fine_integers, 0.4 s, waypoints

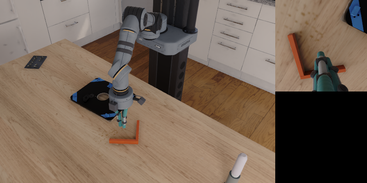R 608 275 818, 0 0 -100, -27 -96 0, 7. Base. Camera 1121 849 1651, -56 -52 -64, -68 73 0
60795,27492,81829,31087,-4211,41,701,0,0,0

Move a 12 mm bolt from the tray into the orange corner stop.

60806,27324,81875,31112,-4216,26,475,6,5834,-28
